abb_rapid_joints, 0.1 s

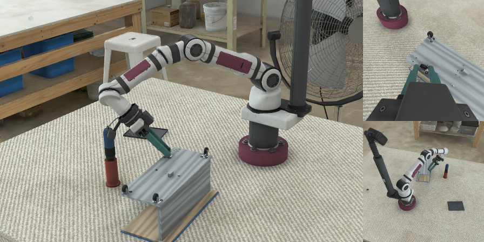R joints 27 57 60 -28 124 154, 374 -122 142, -40 50 -77, 74 67 5, 28. Camera 1475 824 887, -71 -57 -41, -61 79 -3
MoveAbsJ [27.3,56.7,60.2,-28.0,124.3,154.0], vmax, fine, tool0;
g_MoveTo 27.9;

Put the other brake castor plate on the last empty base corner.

MoveAbsJ [27.3,56.6,59.7,-28.5,125.1,153.6], vmax, fine, tool0;
